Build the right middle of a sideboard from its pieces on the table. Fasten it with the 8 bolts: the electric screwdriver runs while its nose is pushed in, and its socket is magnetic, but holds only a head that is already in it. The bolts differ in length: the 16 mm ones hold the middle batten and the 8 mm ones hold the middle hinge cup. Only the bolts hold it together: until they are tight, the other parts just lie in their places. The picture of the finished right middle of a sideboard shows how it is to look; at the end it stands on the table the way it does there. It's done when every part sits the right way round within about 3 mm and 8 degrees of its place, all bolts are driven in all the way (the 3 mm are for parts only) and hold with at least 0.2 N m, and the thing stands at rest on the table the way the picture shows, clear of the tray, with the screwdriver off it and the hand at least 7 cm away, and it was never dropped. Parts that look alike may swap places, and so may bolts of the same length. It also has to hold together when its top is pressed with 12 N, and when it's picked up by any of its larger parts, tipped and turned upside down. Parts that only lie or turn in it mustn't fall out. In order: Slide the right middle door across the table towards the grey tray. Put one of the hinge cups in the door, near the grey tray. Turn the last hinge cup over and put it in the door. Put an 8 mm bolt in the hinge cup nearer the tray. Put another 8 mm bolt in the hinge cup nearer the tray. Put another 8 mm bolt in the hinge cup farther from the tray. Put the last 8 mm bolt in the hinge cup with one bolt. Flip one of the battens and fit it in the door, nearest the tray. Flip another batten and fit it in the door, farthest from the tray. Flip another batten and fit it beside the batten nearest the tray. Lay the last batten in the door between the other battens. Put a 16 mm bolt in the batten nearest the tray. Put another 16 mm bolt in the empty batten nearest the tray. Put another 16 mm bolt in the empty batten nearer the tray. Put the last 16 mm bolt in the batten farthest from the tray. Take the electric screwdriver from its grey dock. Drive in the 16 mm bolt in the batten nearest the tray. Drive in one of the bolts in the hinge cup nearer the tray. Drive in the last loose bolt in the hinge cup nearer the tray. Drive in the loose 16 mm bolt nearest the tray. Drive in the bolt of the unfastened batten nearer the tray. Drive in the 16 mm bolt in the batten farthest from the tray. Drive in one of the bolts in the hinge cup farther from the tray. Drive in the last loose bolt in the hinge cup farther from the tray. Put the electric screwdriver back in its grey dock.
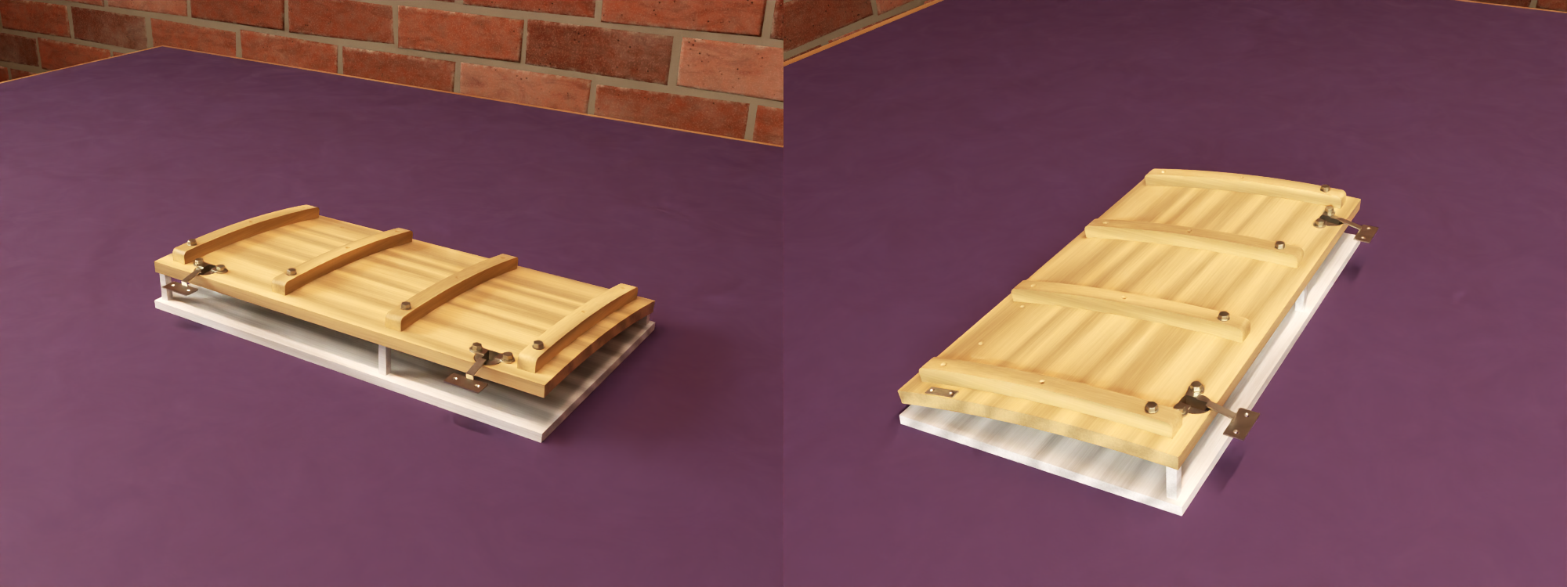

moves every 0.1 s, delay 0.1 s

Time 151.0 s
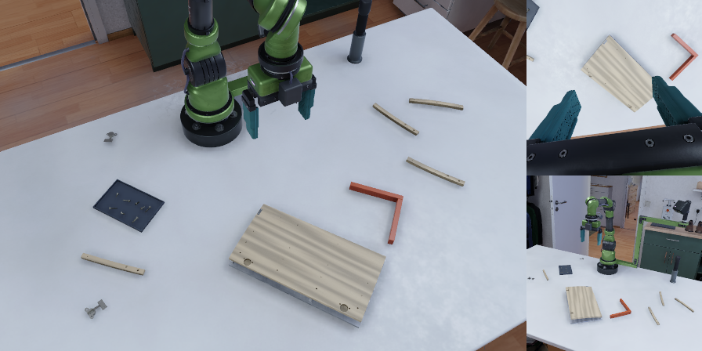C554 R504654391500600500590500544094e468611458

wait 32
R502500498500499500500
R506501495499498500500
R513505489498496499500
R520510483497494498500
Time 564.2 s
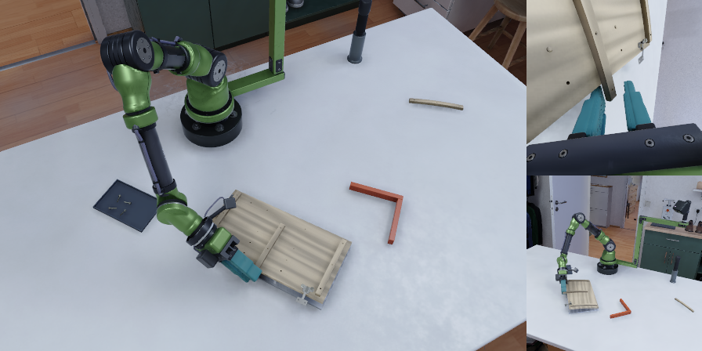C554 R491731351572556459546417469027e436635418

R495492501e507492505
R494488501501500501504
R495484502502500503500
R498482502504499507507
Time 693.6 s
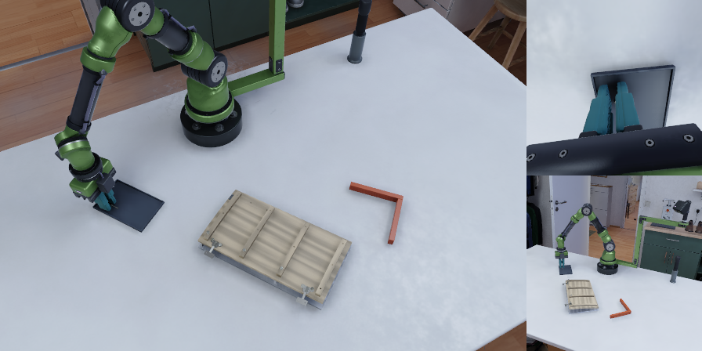C554 R401740403505600498540500592010e436623436

hold
hold
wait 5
Re495500504
hold
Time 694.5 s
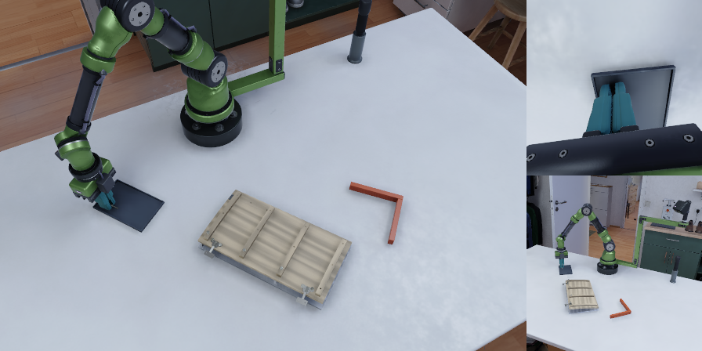C554 R401740403505600498540500592006e435622437

hold
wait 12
R501499500
R502496499500501500500
R507489496500505500500e514495500
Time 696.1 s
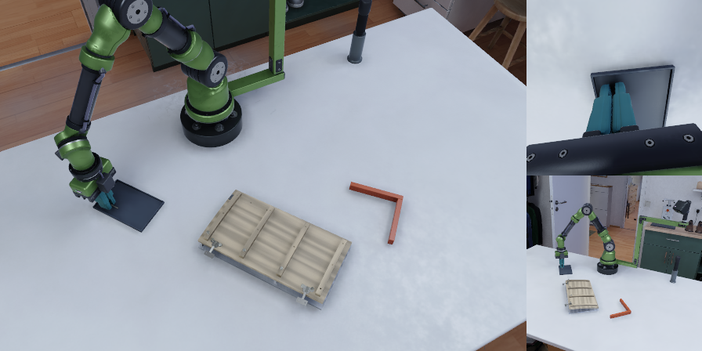C554 R401740403505600498541500591006e435622437

R513483494500510500500
R522479489500518500500
R530478486500525500500
R537479482500530500500
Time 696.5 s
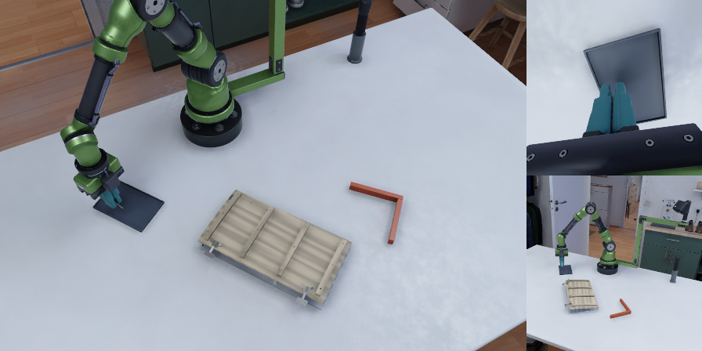C554 R410731399504600496563501577006e446618440

R543482479500534500500
R545486480501537500500
R545488481501538500500
R544490481503538500500
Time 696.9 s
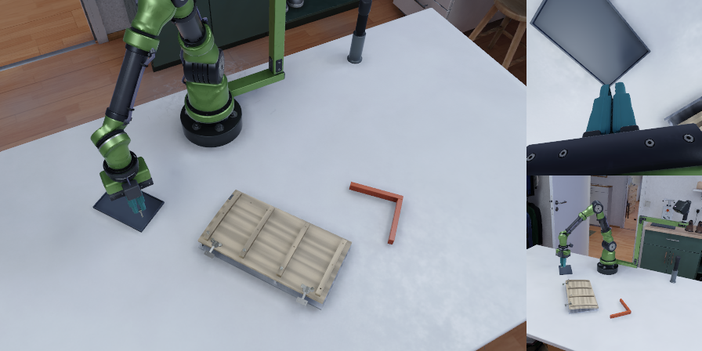C554 R430724390501600496594501533006e457615443

R543491481506538500500
R541492483510536501500
R540493484514535500500
R540494485517534497500
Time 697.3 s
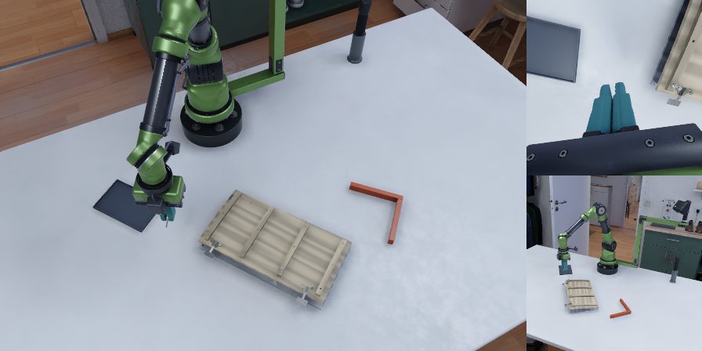C554 R448720382501599511598501478006e466618436

R541495486519532493500
R543495486519531490500
R545495486519531488500
R545495485517531486500
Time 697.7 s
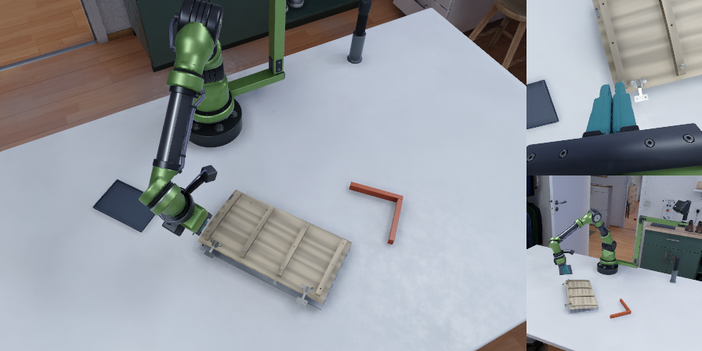C554 R467718375525591533576503435006e470627422

R545495483515531484500
R546495482513531482500
R546496481511531480500
R545496479508530479500
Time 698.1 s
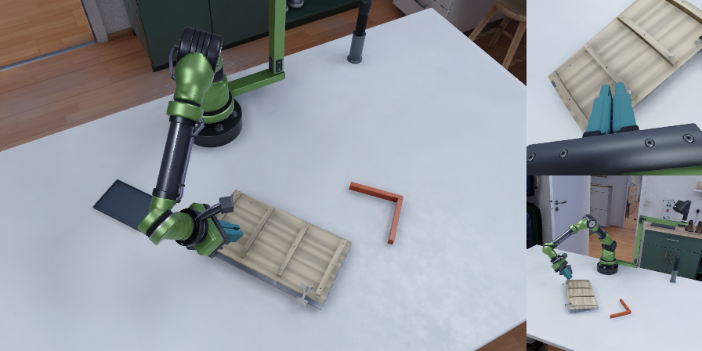C554 R488716367562572530540504408006e469634414

R545496478506528478500
R545499477504523477500
R543501477502518477500
R538504479500512479500
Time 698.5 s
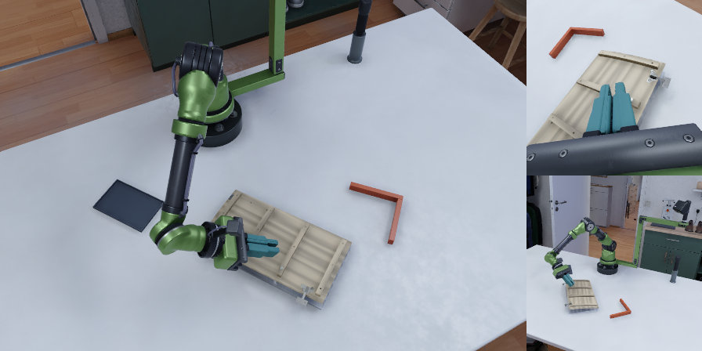C554 R508715357590544509507504400006e470639410

R533506482499506481500
R525508487499503484500
R518510491499501489500
R511508494499501493500
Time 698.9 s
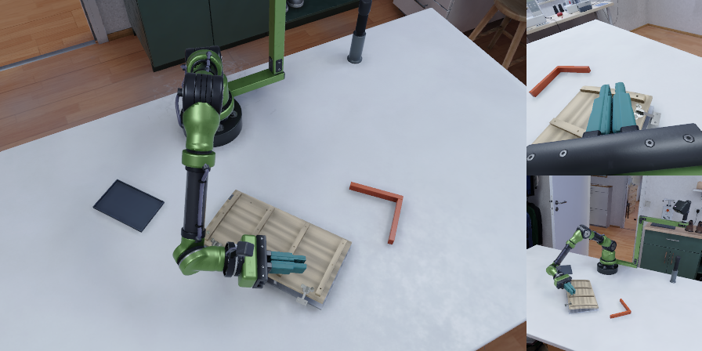C554 R519718351598521504503503400006e469650403

R506506497
R502503499499500499500
R501501500
hold
